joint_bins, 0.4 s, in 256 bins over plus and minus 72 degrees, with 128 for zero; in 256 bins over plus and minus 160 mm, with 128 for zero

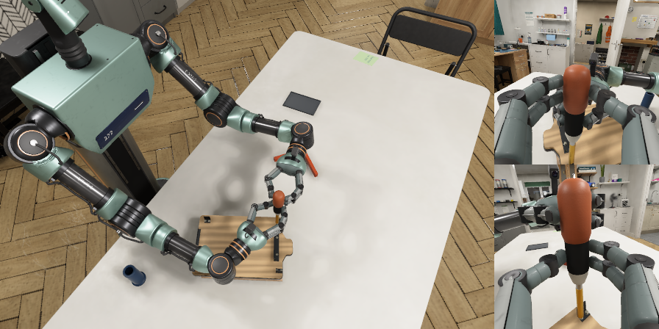R joints 37 -3 56 89 -77 3, 650 18 211, 19 98 3, 98 -19 -1, 23, tips 0 -19 143, 12 21 145, -12 21 145. L joints 39 3 61 91 -83 12, 650 32 261, 15 -99 0, -99 -15 2, 27, tips 0 22 144, 12 -22 146, -12 -22 146. Torso joints 671. Base. Camera 831 -374 1088, -32 46 -83, 86 51 -5

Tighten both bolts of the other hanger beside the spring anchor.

128 128 127 128 128 127 16 128 128 128 128 128 128 128 128 128 128 128 127 128 128 127 25 128 128 128 128 128 128 128 128 128 128 128 128 128
